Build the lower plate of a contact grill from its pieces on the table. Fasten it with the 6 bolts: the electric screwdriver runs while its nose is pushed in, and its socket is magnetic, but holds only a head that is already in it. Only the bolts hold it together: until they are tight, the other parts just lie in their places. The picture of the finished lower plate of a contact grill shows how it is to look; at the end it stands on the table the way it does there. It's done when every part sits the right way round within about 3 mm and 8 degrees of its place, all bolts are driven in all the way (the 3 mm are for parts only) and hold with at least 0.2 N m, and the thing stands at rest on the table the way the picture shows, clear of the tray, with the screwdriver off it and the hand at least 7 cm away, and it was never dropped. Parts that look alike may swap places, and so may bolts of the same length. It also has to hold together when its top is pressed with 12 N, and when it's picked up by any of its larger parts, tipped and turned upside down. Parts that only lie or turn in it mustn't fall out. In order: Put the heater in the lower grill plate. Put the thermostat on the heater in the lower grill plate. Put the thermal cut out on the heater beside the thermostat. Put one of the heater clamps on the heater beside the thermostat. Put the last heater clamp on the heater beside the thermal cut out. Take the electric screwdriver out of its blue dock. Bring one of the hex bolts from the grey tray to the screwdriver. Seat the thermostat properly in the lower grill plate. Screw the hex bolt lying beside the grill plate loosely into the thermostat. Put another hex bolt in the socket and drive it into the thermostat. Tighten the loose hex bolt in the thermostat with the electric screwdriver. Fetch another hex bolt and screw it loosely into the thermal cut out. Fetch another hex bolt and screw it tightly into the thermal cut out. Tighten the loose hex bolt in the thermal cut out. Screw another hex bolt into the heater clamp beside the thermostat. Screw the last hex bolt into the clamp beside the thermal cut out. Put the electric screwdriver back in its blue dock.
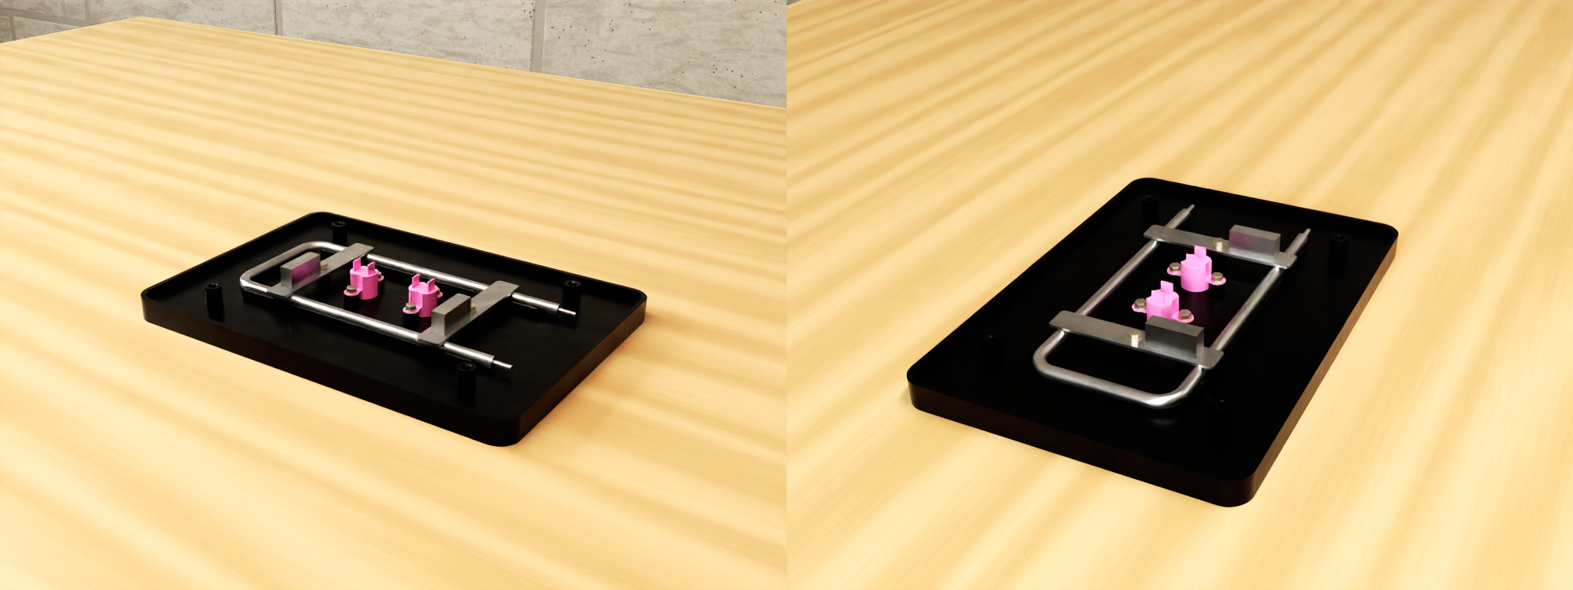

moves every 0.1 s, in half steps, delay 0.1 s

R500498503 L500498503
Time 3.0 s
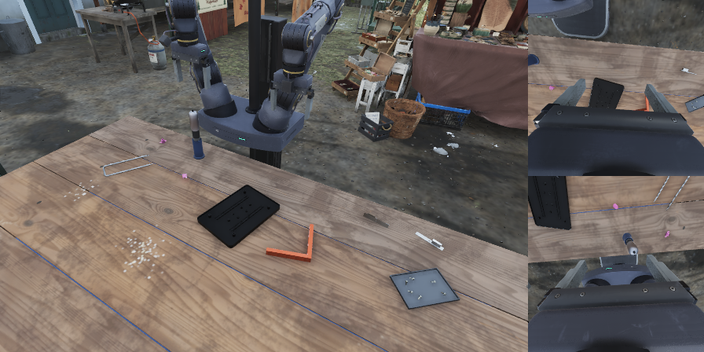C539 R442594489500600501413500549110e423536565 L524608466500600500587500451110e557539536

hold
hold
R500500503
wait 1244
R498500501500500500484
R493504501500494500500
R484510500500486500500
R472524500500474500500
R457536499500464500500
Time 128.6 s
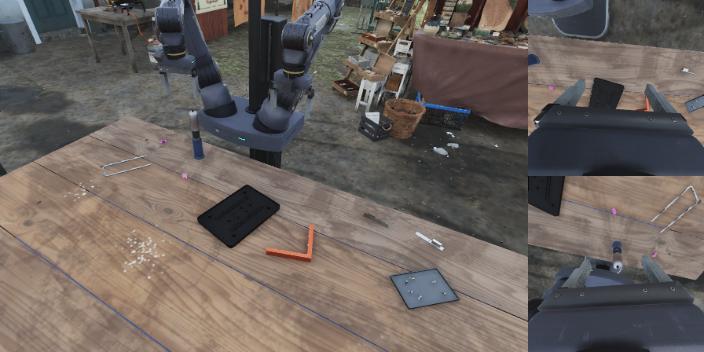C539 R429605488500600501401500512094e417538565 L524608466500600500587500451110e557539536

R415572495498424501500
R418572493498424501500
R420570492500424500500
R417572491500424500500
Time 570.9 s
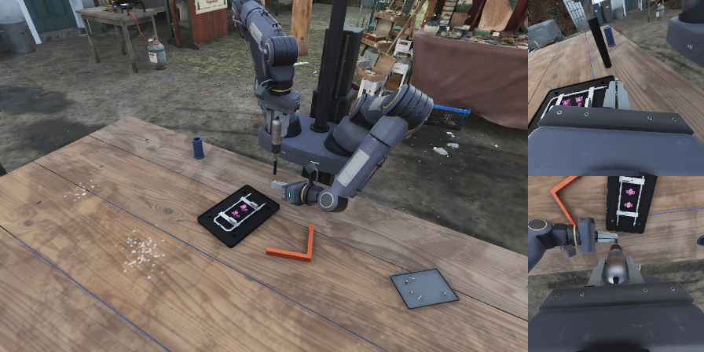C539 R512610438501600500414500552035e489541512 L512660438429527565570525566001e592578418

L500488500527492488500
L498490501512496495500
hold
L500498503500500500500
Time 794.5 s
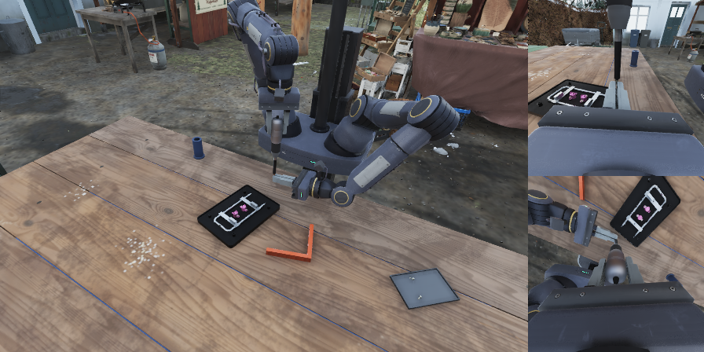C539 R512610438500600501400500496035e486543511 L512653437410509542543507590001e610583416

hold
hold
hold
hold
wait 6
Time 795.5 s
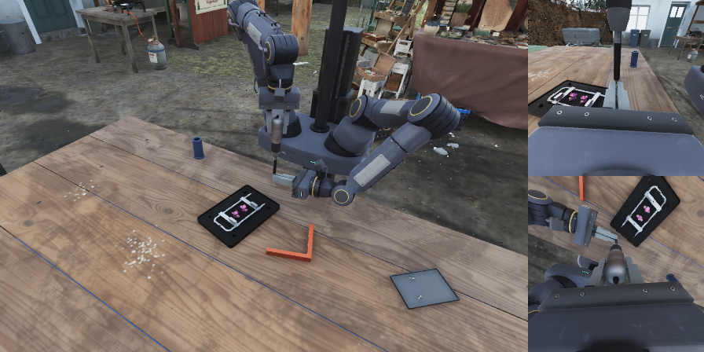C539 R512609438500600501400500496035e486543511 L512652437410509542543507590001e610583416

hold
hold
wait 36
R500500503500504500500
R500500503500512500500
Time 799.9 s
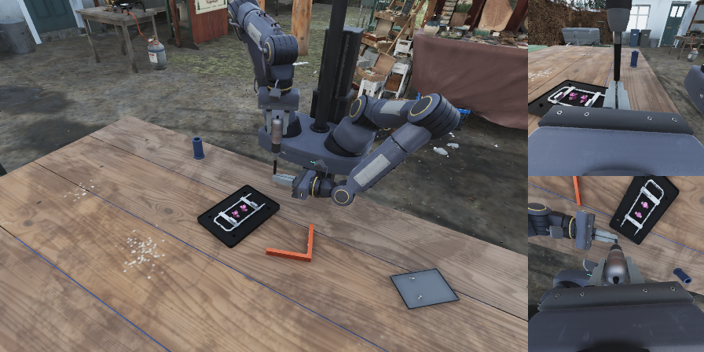C539 R512610437500600501401500510035e486543511 L512652437410510542543507590001e610583416

hold
R500500503500504500500
hold
hold
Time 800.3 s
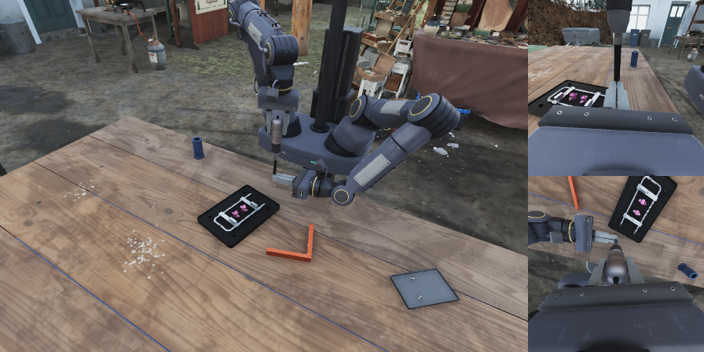C539 R512610438500600500401500517035e487542512 L512652437410510542543507590001e610583416

hold
hold
hold
hold
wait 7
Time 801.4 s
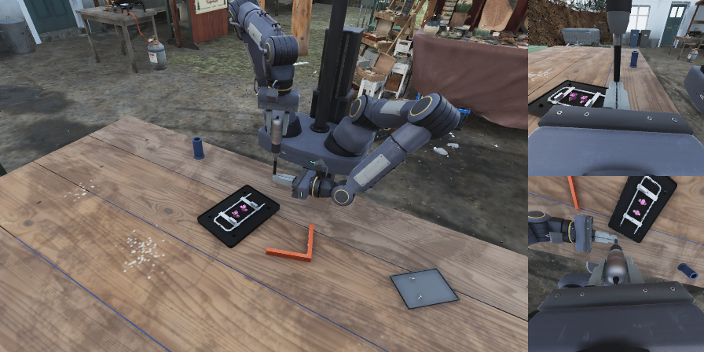C539 R512610438500600501401500517035e487543512 L512652437410509542543507590001e610583416

hold
hold
hold
hold
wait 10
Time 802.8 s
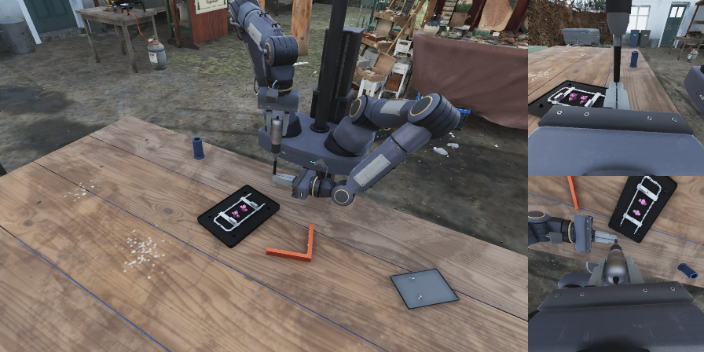C539 R512610438500600501401500517035e487543512 L512652437410509542543507590001e610583416

hold
hold
hold
hold
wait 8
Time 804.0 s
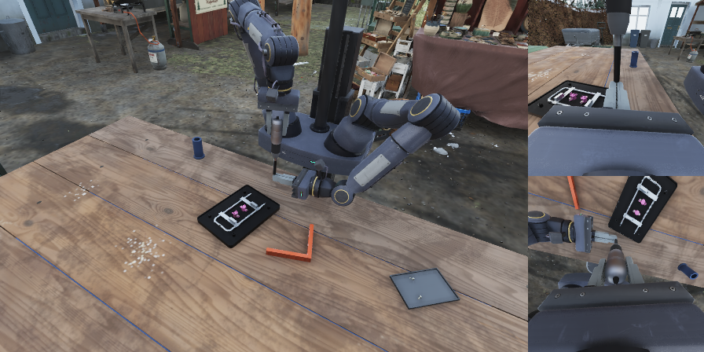C539 R512610438500600501401500517035e487543512 L512652437410509542543507590001e610583416

hold
hold
hold
hold
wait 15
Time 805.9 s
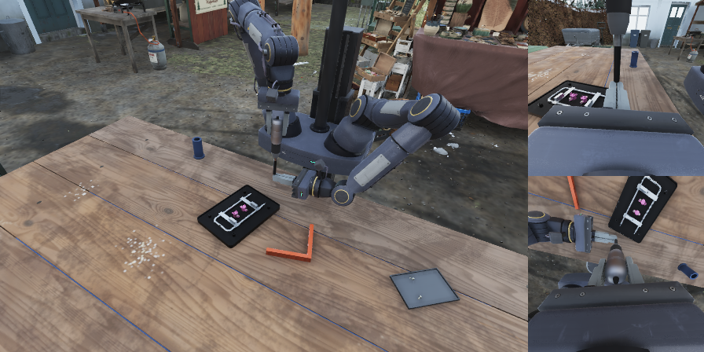C539 R512610438500600501401500517035e487543512 L512652437410509542543507590001e610583416

hold
hold
hold
hold
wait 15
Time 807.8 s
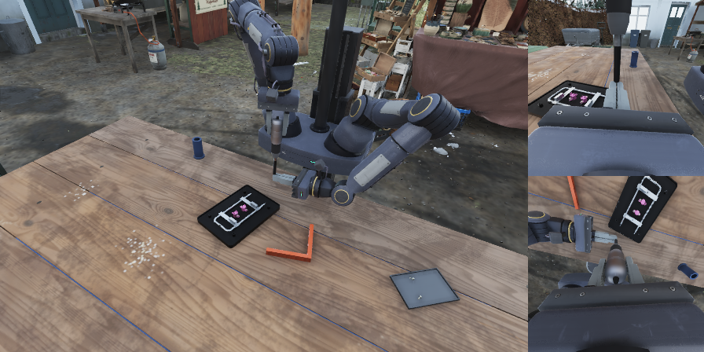C539 R512610438500600501401500517035e487543511 L512652437410509542543507590001e610583416

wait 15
L500500503500500500514
L500498503500500500508
hold
hold
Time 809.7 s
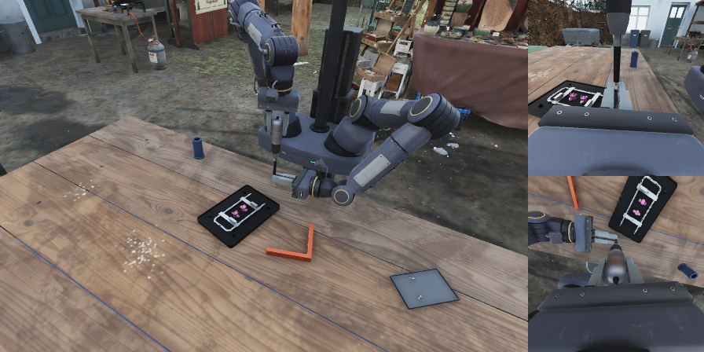C539 R512610438500600501401500517035e487543511 L512652437410509542543507590015e610583416

hold
hold
L501500502
L510500497
L521502490497500500503
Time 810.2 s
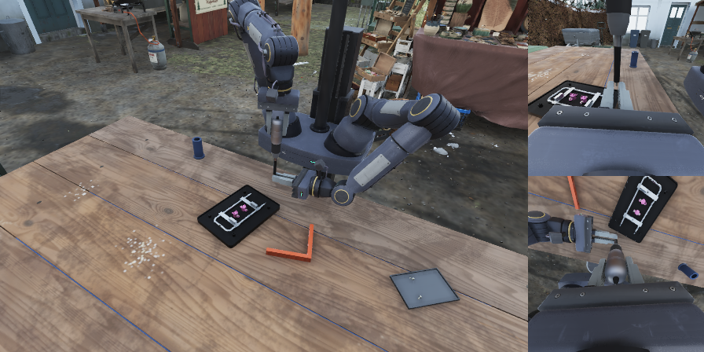C539 R512610438500600501401500517035e487543511 L512652437410509542543507590008e610583416

L539504478490500498500
L553508463481502495500
R492500496 L566512448465506493500
R481506490 L571514435450508490500
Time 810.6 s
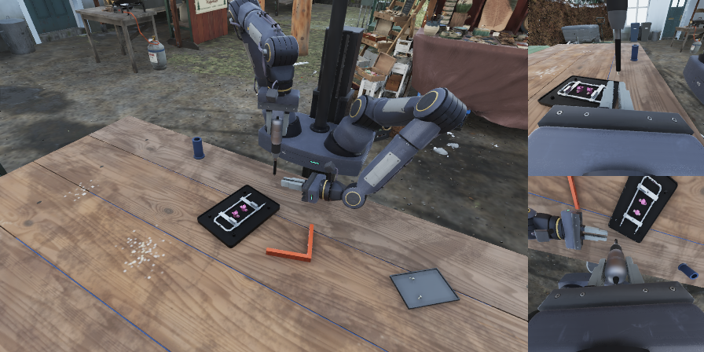C539 R512610437500600501401500517035e487543511 L523654429411518542545518588011e615578419

R459514479 L575514427440512488500
R440520472 L575514424437518485500
R421530462 L575512421439522483500
R412538454 L578512422439524483500
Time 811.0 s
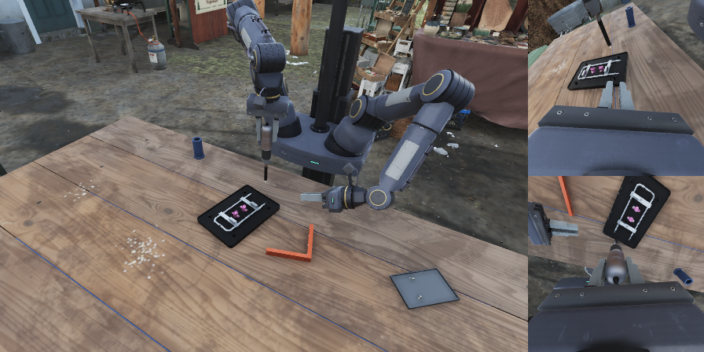C539 R503614432500600501401500517035e485544509 L536656416417540539555544571011e618570425

R410540452 L580512425442528484500
R416536456 L582512426445530484500
R428532461 L583512422446534482500
R447530468 L583514422449536480500
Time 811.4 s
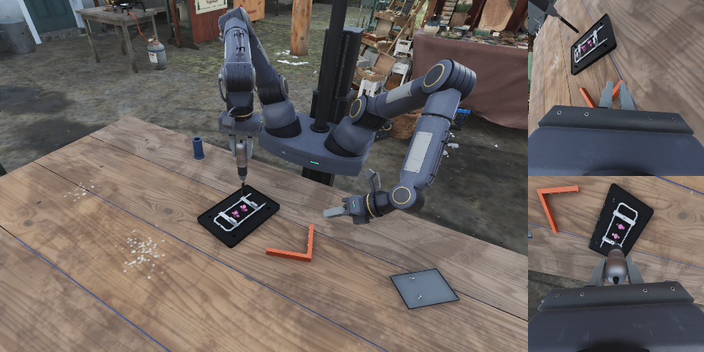C539 R484623422501600501401500517035e480551501 L553659399431564533572559536011e619565429

R468532480 L583512422451538479500
R483536489 L585512421452542477500
R493530495 L585514421457544476500
R499522498 L584516419458546475500
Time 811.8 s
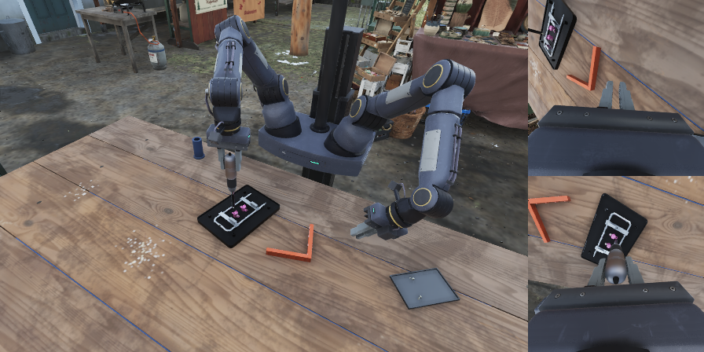C539 R478631418500600501401500517035e477556495 L573662380453585523586550487011e618566428

R501512502 L584514419463548474500
R500504503 L584512419464550473500
R500498503 L579510420468550472500
L578510422471550469500
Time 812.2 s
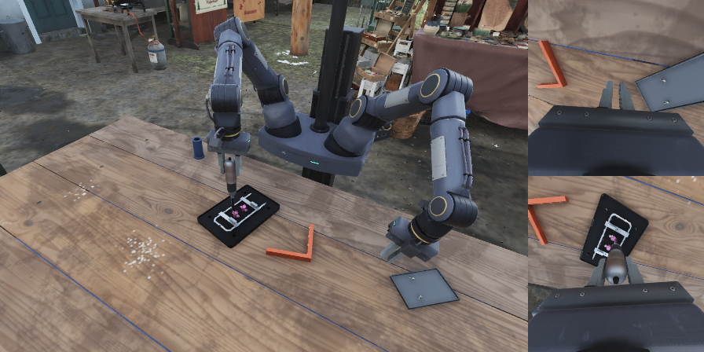C539 R478633417500600501401500517035e477557494 L591665363477597512581525447011e616571424

L567512431477544472500
L556518442482536476500
L546528456487528482500
L533538467491522486500
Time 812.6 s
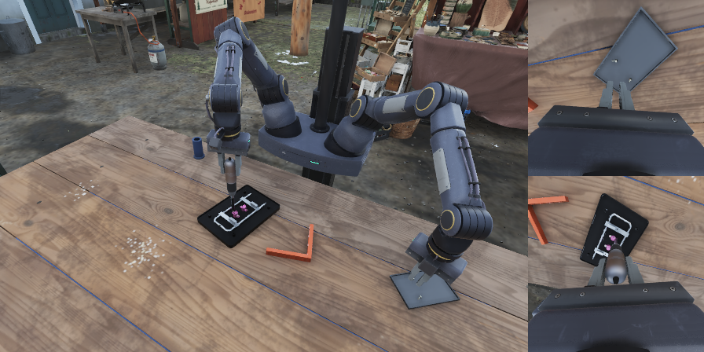C539 R478633417500600501401500517035e477557494 L603668351495600503567506426011e614575420

L517536483495512491500
L506528495
L500514500
hold
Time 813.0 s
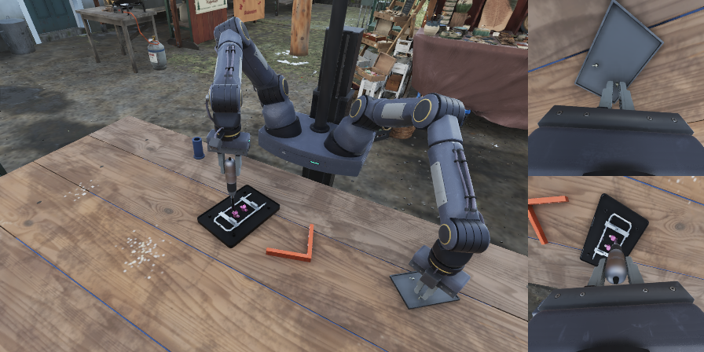C539 R478633417500600501401500517035e477557494 L607675347500600501561500421011e613581417

hold
L500498503
hold
hold
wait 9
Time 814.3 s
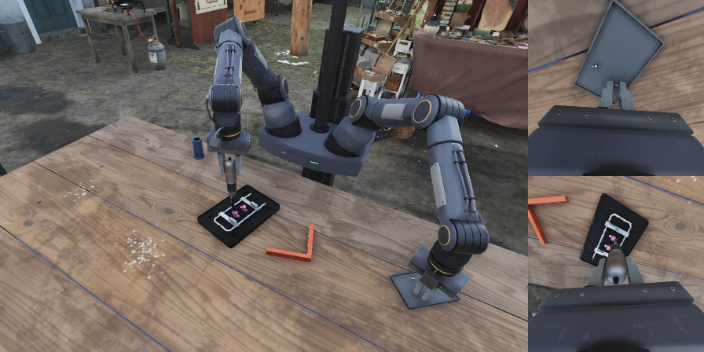C539 R478633417500600501401500517035e477557494 L606675347500600500561500421011e613582417

hold
hold
hold
hold
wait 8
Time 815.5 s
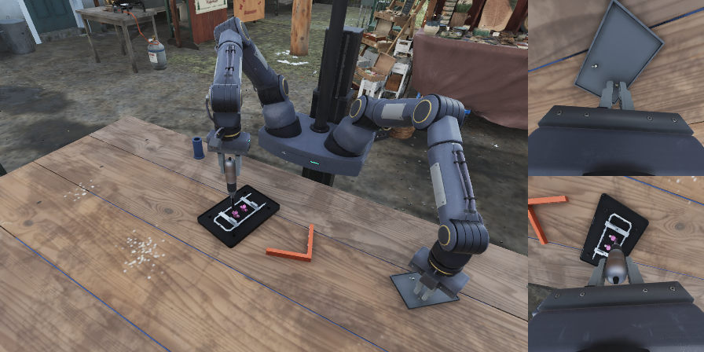C539 R478633417500600501401500517035e477557494 L606675347500600500561500421011e613582417

hold
hold
hold
hold
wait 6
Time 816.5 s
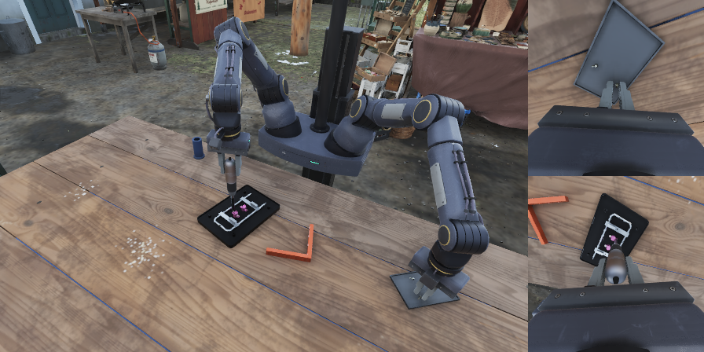C539 R478633417500600501401500517035e477557494 L606675347500600500561500421011e613582417

hold
hold
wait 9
R500498503
R498500504
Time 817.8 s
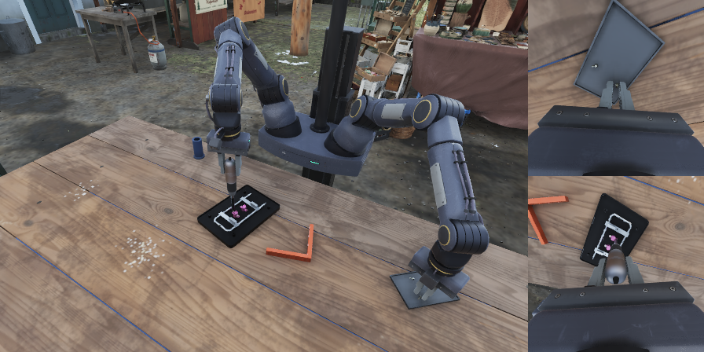C539 R478633417500600501401500517035e477557494 L606675347500600500561500421011e613582417

R498502504
R497504503
R498504501
R498504501
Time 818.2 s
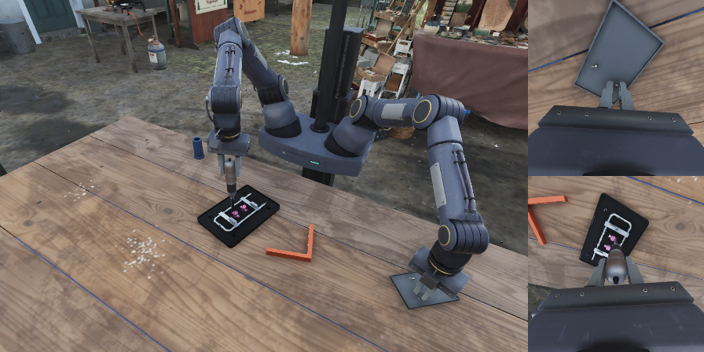C539 R478634417500600501401500517035e476557494 L606675347500600500561500421011e613582417

R498502501
hold
hold
hold
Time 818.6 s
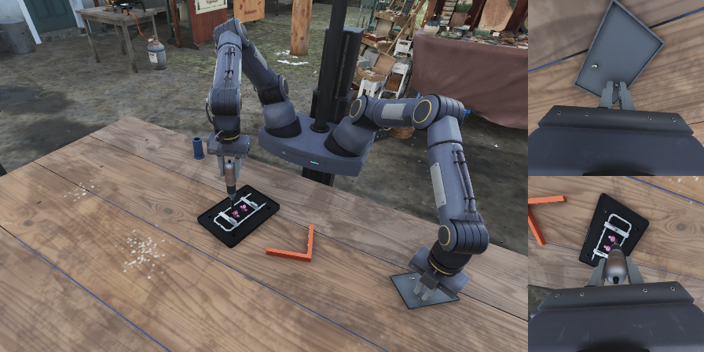C539 R478635417500600501401500517035e476557494 L606675347500600500561500421011e613582417

hold
hold
hold
hold
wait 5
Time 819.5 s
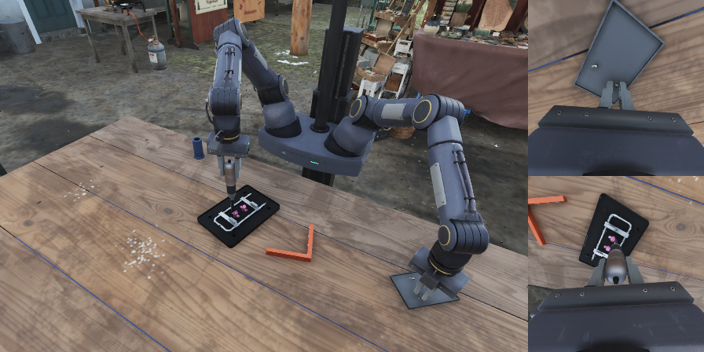C539 R478635417500600501401500517035e476557494 L606675347500600500561500421011e613582417

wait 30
R498498504
R498500504
R498500504
hold
hold
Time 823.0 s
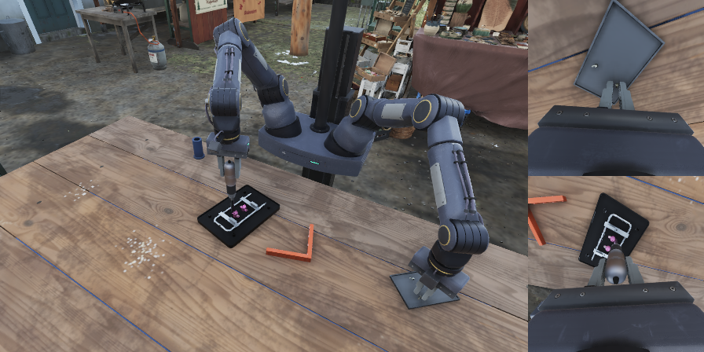C539 R478636417500600501401500517035e476557494 L607675347500600500561500421011e613582417

R500498503
hold
hold
hold
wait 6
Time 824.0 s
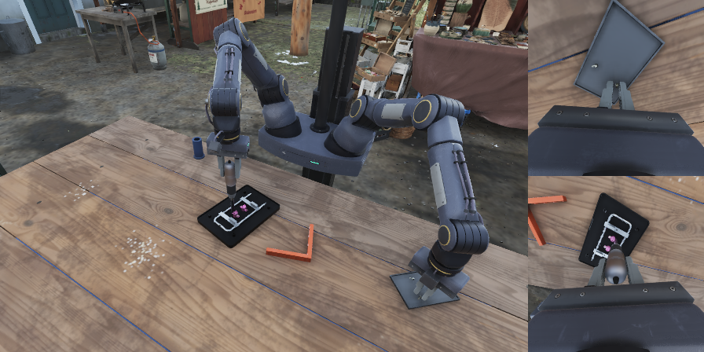C539 R478636417500600501401500517035e476557494 L606675347500600500561500421011e613582417

hold
hold
hold
hold
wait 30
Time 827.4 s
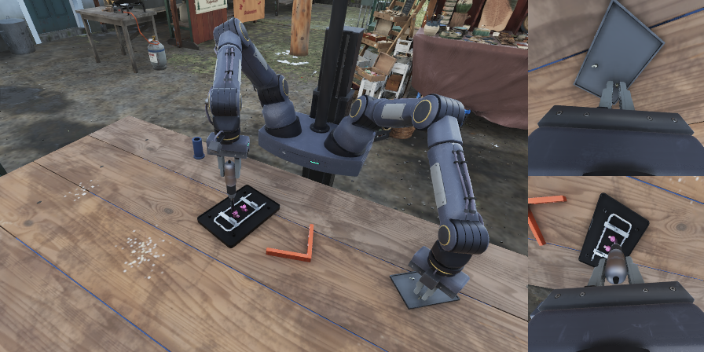C539 R478636417500600501401500517035e476557494 L607675347500600500561500421011e613582417

hold
R500500503
hold
hold
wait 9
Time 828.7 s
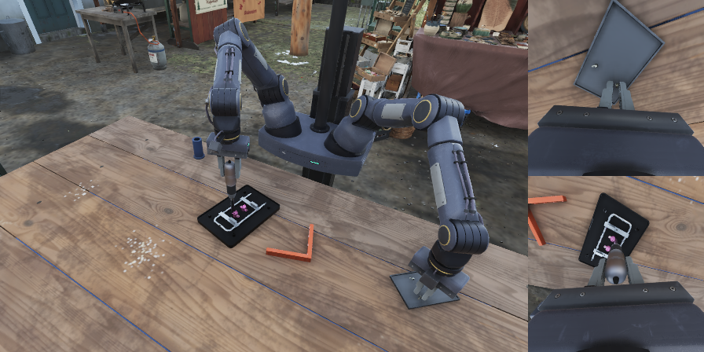C539 R478636417500600501401500517035e476557494 L607675347500600500561500421011e613582417

hold
hold
hold
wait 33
R500502503
